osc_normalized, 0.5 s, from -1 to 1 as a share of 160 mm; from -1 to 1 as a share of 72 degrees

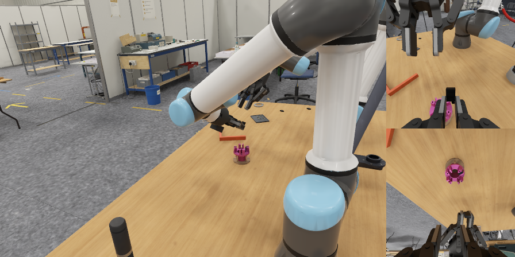R 375 -55 251, 27 58 -77, -92 39 -3, 30. L 373 35 189, -35 -74 -57, -90 43 -1, 13. Camera 34 938 586, 48 -79 -38, -87 -49 -8

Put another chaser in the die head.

[0.027, 0.172, -0.047, 0.029, 0.002, -0.021, 0.30, 0.152, -0.064, 0.082, -0.039, 0.019, 0.005, 0.82]
